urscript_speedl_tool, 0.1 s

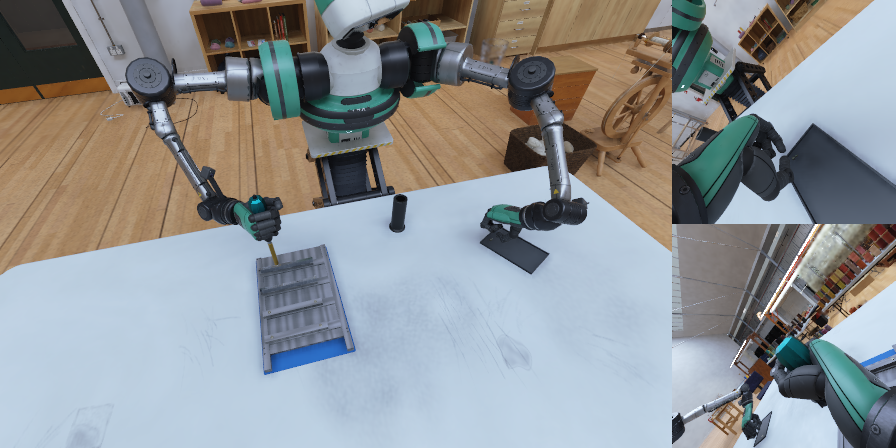R -130 471 521, 99 -8 15, 13 -18 -97, 0, tips 36 64 102, 20 36 71, 5 35 71, -9 29 68, -21 28 67. L 403 665 595, -13 99 3, 40 8 -91, 0, tips 17 -36 107, 18 -57 107, 6 -43 74, -10 -40 66, -21 -39 60. Base. Camera 694, -4 71 70, 100 5 0

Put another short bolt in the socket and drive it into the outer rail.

speedl(in_tool([-0.012, 0.000, -0.002, 0.00, 0.00, 0.00]), a=5) # right
rq_move(255) # right
set_thumb([0.000, 0.000, 0.000]) # right
set_index([0.000, 0.000, 0.000]) # right
set_middle([0.000, 0.000, 0.000]) # right
set_ring([0.000, 0.000, 0.000]) # right
set_little([0.000, 0.000, 0.000]) # right
speedl(in_tool([0.000, 0.000, 0.000, 0.00, 0.00, 0.00]), a=5) # left
rq_move(255) # left
set_thumb([0.000, 0.000, 0.000]) # left
set_index([0.000, 0.000, 0.000]) # left
set_middle([0.000, 0.000, 0.000]) # left
set_ring([0.000, 0.000, 0.000]) # left
set_little([0.000, 0.000, 0.000]) # left
set_base([0.000, 0.000, 0.00])
